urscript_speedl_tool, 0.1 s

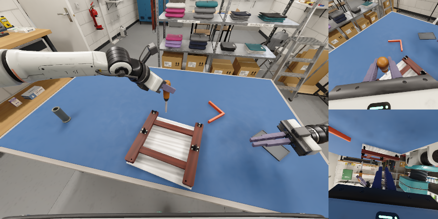R 371 451 219, -95 32 0, 0 0 -100, 10. L 22 336 424, 56 69 45, 63 0 -78, 35. Base. Camera 595, 0 75 66, 100 0 0

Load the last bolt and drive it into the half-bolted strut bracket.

speedl(in_tool([0.000, 0.000, 0.000, 0.00, 0.00, 0.00]), a=5) # right
rq_move(235) # right
speedl(in_tool([-0.058, -0.184, -0.021, 0.24, 0.00, -0.23]), a=5) # left
rq_move(255) # left
set_base([0.000, 0.000, 0.00])
